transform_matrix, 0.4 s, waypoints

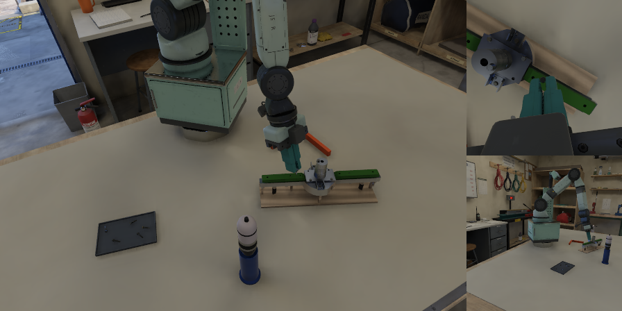R 237 349 112, 15 27 -95, 85 -52 -1, 6. Camera 799 422 670, -68 -28 -68, -32 94 -7
matrix: 0.500 0.853 0.151 0.237 0.810 -0.522 0.267 0.349 0.306 -0.011 -0.952 0.112; gripper: 0.006

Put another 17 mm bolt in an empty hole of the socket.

matrix: 0.208 0.974 0.091 0.205 0.886 -0.227 0.405 0.370 0.415 -0.004 -0.910 0.108; gripper: 0.000
